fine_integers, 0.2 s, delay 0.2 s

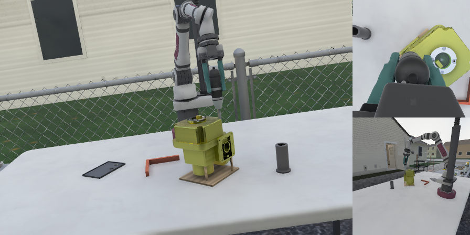R 496 94 1056, 31 2 -95, 4 -100 -1, 35. Camera 1689 -28 1258, -97 -2 -23, 2 99 -14
49551,9445,105601,-30890,-560,-4907,3544

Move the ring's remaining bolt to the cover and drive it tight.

49507,9404,105389,-30910,-569,-4877,2549
